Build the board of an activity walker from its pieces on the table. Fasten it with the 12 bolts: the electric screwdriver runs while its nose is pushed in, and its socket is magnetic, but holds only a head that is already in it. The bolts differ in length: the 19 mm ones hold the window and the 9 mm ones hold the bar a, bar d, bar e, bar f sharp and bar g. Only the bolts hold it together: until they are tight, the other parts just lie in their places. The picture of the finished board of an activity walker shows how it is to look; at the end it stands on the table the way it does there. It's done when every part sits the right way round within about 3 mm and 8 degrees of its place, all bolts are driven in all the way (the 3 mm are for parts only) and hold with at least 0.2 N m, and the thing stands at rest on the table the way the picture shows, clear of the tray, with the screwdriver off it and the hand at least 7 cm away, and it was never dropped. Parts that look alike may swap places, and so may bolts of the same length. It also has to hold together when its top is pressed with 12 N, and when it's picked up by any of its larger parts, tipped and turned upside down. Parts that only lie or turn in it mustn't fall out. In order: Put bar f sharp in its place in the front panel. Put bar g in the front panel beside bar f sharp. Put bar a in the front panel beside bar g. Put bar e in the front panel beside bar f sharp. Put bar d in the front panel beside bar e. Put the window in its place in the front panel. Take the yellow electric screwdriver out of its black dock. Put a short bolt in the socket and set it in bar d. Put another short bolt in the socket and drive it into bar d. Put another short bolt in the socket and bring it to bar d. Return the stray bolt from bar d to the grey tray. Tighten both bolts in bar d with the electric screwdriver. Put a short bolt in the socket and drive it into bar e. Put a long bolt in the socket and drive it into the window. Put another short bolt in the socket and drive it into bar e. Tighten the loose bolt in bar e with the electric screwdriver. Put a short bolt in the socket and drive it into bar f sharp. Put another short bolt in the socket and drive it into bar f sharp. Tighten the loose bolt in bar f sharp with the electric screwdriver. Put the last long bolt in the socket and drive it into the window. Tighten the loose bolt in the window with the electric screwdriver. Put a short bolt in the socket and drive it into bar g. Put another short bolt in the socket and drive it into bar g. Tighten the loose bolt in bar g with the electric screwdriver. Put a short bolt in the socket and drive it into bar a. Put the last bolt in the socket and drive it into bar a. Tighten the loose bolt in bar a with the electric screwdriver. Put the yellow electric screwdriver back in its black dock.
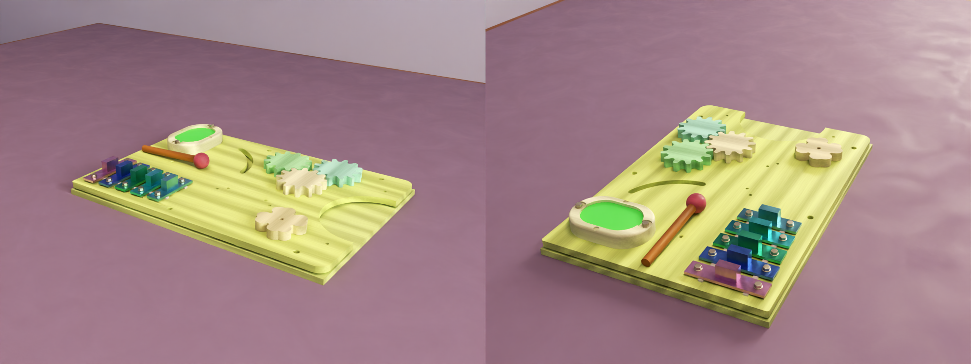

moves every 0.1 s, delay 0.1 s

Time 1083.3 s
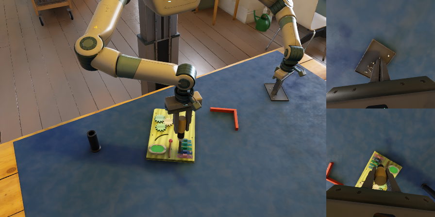C544 R517701435499600499404499472034e436624458 L653741536494600506424500435002e658648614

hold
R499504501
hold
hold
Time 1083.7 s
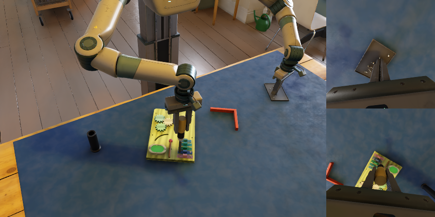C544 R517701435499600499404499472034e436624458 L653741536494600506424500435002e658648614

hold
hold
hold
hold
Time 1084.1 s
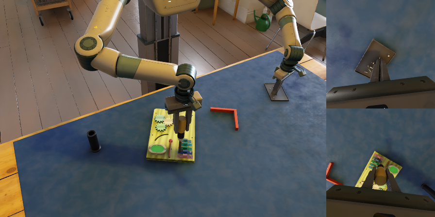C544 R517701435499600499404499472034e436624458 L653741536494600506424500435002e658648614

hold
Re501532512
hold
hold
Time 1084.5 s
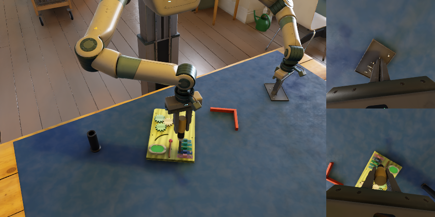C544 R517701435499600499404499471034e436625459 L653741536494600506424500435002e658648614

R498504500
hold
hold
hold
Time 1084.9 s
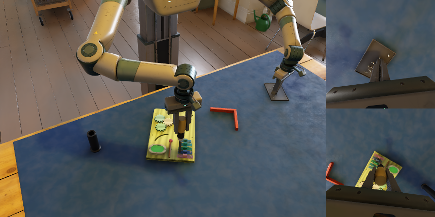C544 R517701435500600500404500472034e436631461 L653741536494600506424500435002e658648614

hold
hold
hold
R500503501500500500500
